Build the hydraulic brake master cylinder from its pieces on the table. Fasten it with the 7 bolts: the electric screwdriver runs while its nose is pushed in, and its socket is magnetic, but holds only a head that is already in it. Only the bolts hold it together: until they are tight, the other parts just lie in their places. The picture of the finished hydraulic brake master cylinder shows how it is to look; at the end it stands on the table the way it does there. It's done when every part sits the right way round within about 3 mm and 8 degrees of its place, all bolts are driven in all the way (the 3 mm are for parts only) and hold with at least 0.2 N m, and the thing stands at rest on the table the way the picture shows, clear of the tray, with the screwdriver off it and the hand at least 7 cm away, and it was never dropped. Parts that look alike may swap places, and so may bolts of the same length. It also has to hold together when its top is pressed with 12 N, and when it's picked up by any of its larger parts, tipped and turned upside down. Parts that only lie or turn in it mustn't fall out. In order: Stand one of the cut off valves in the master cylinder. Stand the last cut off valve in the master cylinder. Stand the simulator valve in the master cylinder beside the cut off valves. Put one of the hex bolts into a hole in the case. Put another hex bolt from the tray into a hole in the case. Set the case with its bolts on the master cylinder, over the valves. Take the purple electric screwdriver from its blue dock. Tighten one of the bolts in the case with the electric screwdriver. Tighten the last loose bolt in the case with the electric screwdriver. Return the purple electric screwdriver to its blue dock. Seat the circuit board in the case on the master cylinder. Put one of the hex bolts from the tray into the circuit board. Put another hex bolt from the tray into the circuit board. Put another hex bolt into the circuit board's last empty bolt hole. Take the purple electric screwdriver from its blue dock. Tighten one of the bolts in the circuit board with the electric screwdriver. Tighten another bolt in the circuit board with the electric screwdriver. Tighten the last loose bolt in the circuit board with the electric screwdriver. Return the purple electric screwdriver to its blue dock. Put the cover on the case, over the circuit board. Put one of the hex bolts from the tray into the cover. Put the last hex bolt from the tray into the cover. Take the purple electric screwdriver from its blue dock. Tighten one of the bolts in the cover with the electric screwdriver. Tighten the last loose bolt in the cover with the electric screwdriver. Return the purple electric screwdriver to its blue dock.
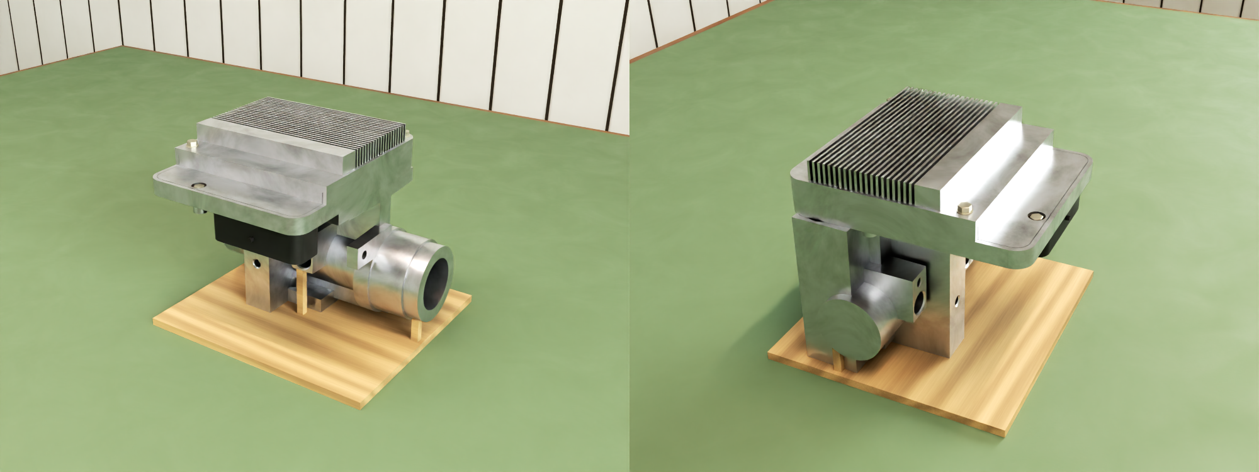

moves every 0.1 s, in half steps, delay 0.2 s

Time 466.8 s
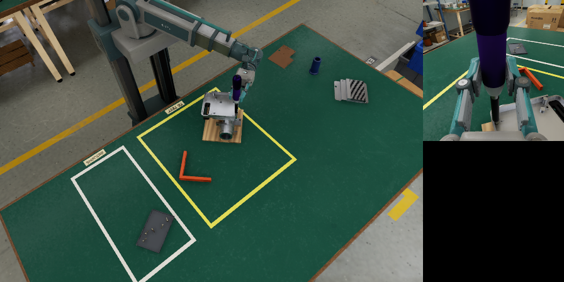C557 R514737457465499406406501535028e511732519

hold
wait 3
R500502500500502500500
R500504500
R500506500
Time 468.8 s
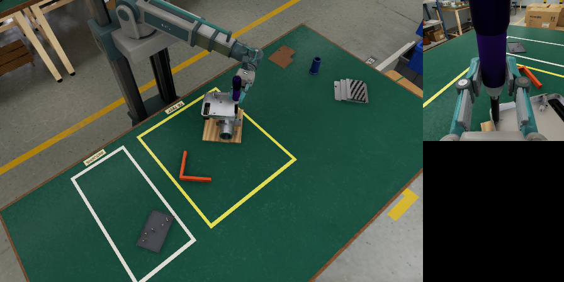C557 R514738457464500407407501536028e511732519

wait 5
R502504498
R501504496
hold
R502504498
R502504500
R502504502
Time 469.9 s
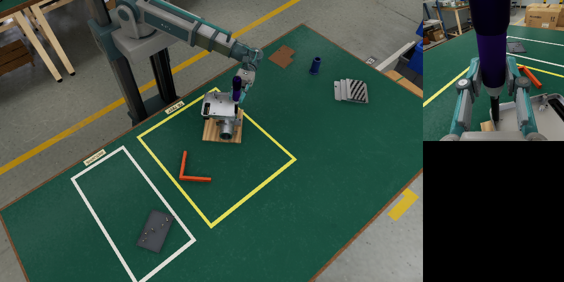C557 R514738457464500407407500536028e511732519

hold
R503502504
R501502504
hold
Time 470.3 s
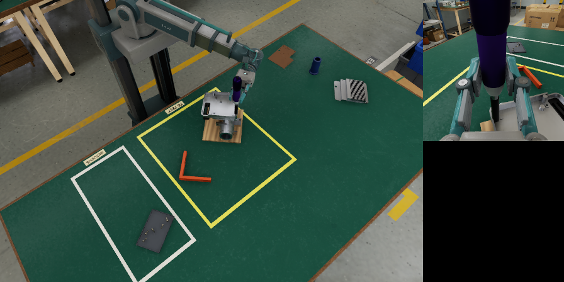C557 R514739457464500407407500536028e511733519

R498502502
R496502501
R496504499
R497504496
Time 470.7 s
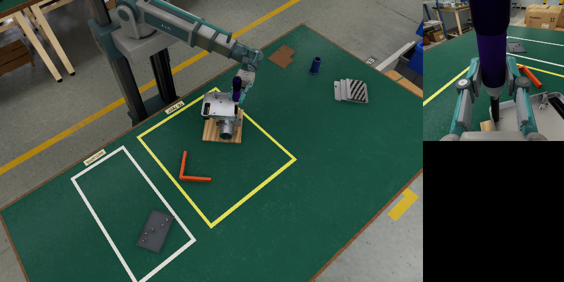C557 R514739457464499407407500536028e511733519

R499506496
R501506496
R503504495
hold
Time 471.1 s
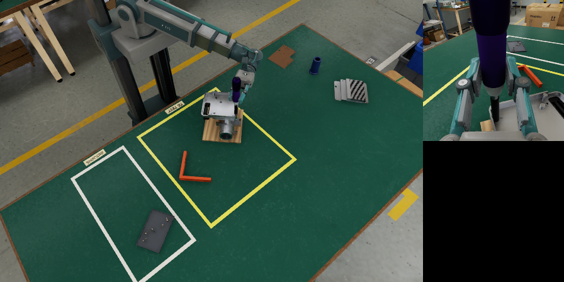C557 R513740457464500407407501536028e511733519

R504504497
R504504499
R503504504
R503504504
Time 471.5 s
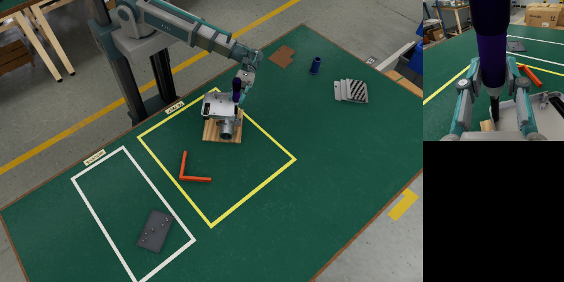C557 R513740457464500407407500536028e511733519

hold
R502504500
R502504498
hold
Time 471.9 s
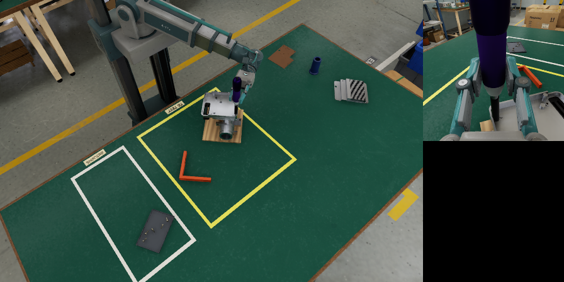C557 R514740457464499407407500536028e511734519

hold
hold
hold
hold
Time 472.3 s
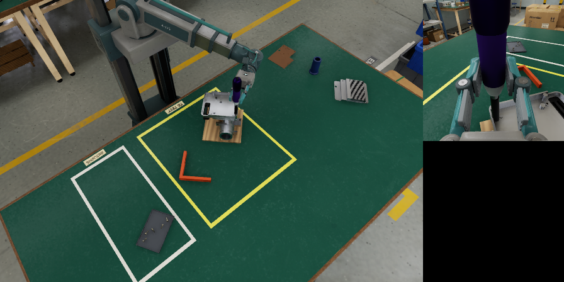C557 R514740457464499407407500536028e511734519

hold
R502506500
hold
R502508500
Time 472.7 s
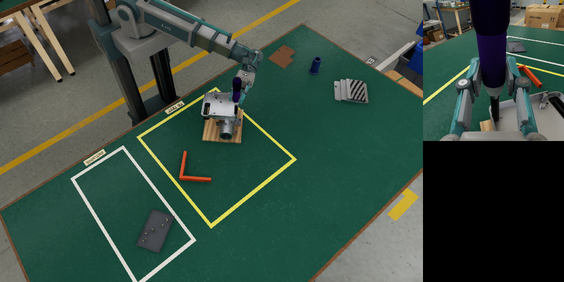C557 R514740457464500407407500536028e511734519

hold
R502508498
hold
R502508498
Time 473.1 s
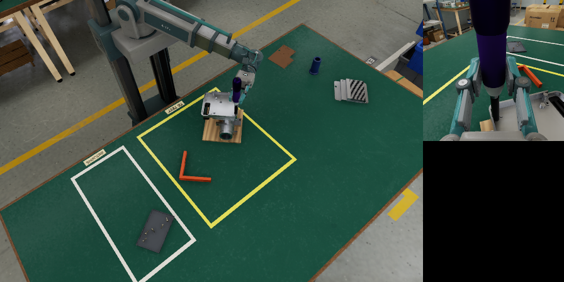C557 R514740457464499407407500536028e511734519

hold
R502508500
hold
R502508500
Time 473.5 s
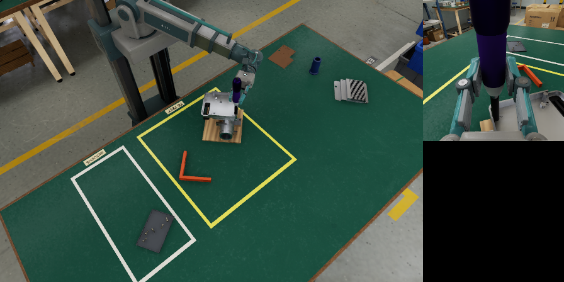C557 R514740457464500407407500536028e511734519

hold
R502508498
R502508498
hold
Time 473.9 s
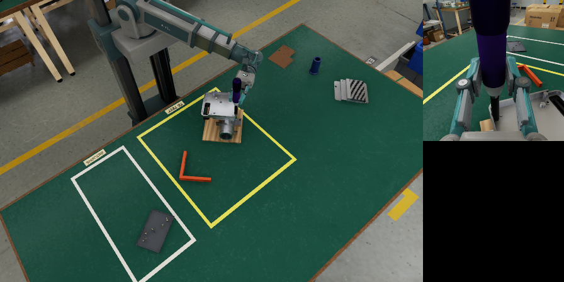C557 R514741457464499407407500536028e511735519

R502508500
R502508500
hold
R502508498
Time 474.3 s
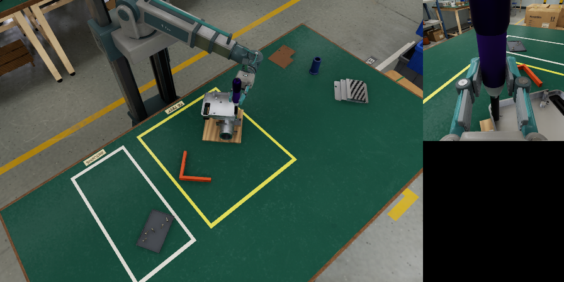C557 R513741457464500407407500536028e511735519

R502510498
hold
hold
hold
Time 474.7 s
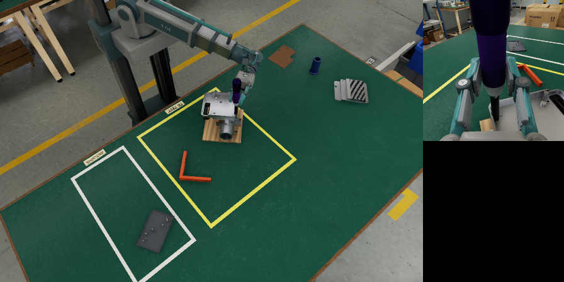C557 R513741457464499407407500536028e511735519

hold
hold
R502510500
hold
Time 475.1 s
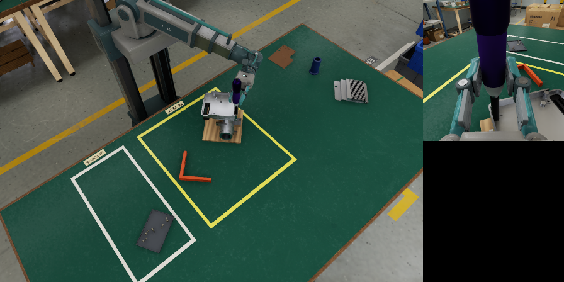C557 R513742457465500406406500535028e511735519

hold
R502508498
hold
R502510498
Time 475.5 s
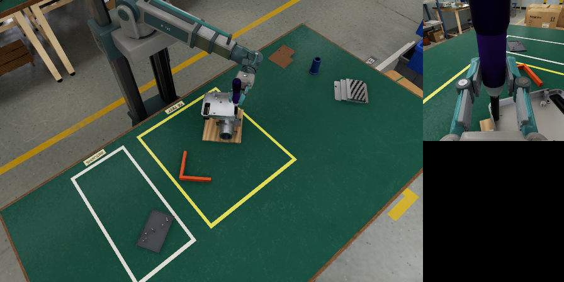C557 R513742457464499407407500536028e511736519

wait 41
R502508498
R502504498
R502498498
R502492498
R502482498
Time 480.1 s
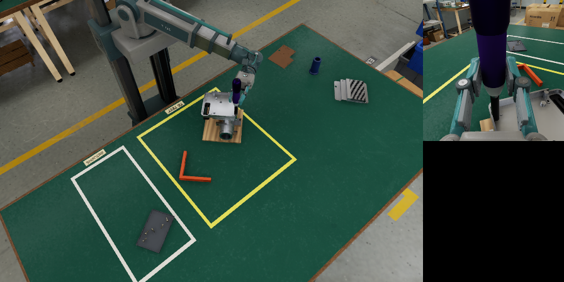C557 R513742457464499407407500536028e511735519

R502468498
R509454504
R527450523498496498500
R552460545498492500500
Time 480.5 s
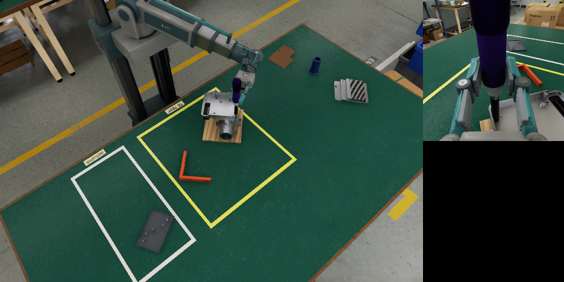C557 R513740457464501407407500536028e511733519

R576474565498490500500
R591488580498488500500
R603498588500486500500
R605506589500484500500
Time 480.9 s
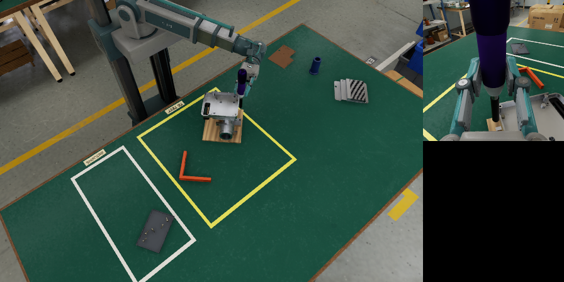C557 R520733463467500406406500533028e515728524

R604508592500484500500
R599512591500484500500
R599512591500484500500
R601512588500486500500
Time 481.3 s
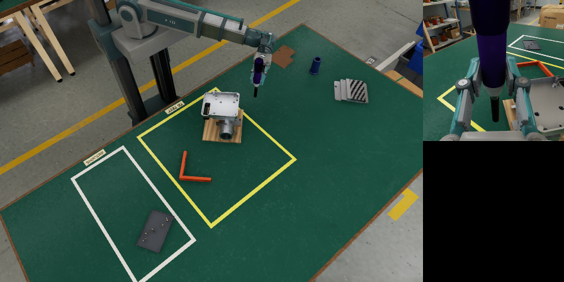C557 R537733477475500403403500525028e527728537

R600508586500486500500
R600508586500486500500
R600508586500484500500
R603508588500484500500
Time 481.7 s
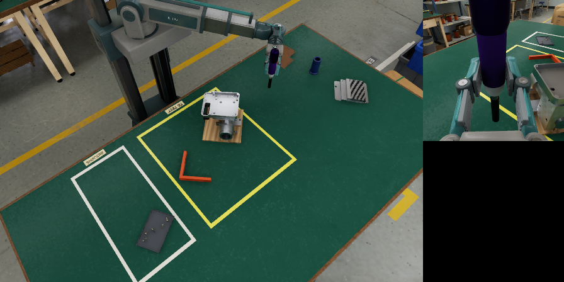C557 R553735491483500401401500517028e538730549

R604506586500484500500
R607504587500484500500
R605504589500484500500
R604506592500484500500
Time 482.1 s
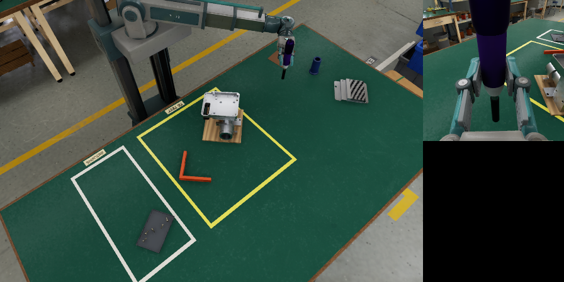C557 R570736505491500400400500509028e550732561

R601508590500484500500
R601510590500484500500
R601512588500484500500
R601512588500486500500
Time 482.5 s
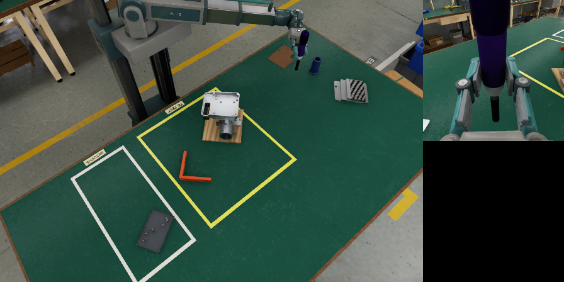C557 R587737519500500400400500500028e562733574

R601512590500486500500
R599512589500486500500
R592514584500486500500
R574518567500488500500
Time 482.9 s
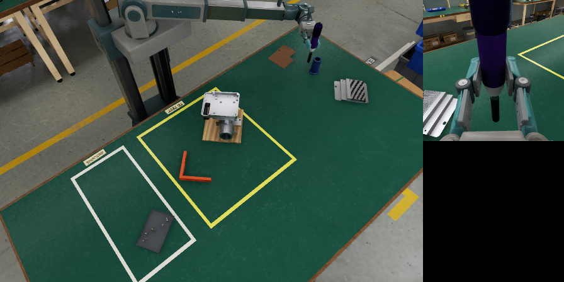C557 R601739532507500400400500493028e574735586

R547526544
R522528520
R507522507
hold
